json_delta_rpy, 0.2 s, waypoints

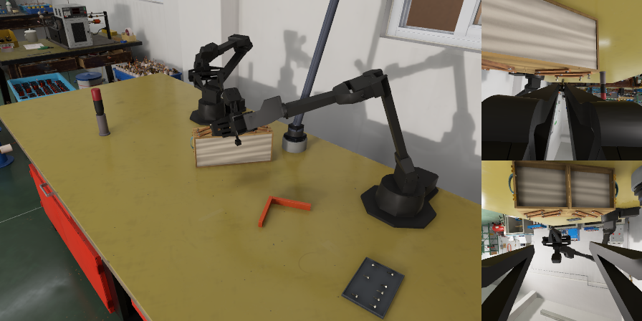R 197 -277 222, 35 88 -32, -93 37 -2, 66. L 340 -39 170, -20 -85 -49, 97 -23 1, 6. Camera 1002 781 664, -58 -64 -50, -74 67 1

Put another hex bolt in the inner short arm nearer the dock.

{"left": {"position": {"x": -1.1, "y": -32.7, "z": 1.8}, "rotation": {"roll": -3.7, "pitch": 1.8, "yaw": -2.1}, "grip": 0.00}}
